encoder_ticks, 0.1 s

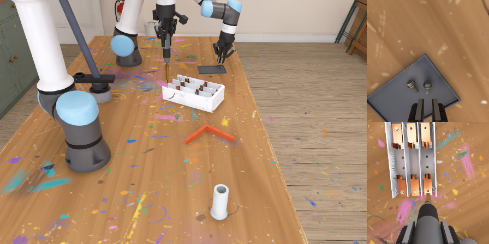R joints 44 -1 103 103 89 74, 311 9 1029, 0 1 -100, -50 -87 -1, 32. L joints -4 20 108 119 88 -127, 580 317 825, -16 -4 -99, 84 -54 -12, 10. Camera 396 -1185 1437, -1 83 -56, 100 1 0
2544,2033,3222,3217,3062,2885,32,2001,2277,3280,3398,3052,608,10

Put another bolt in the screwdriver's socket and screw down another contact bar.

2544,2033,3221,3216,3062,2885,22,2001,2276,3282,3400,3052,609,10
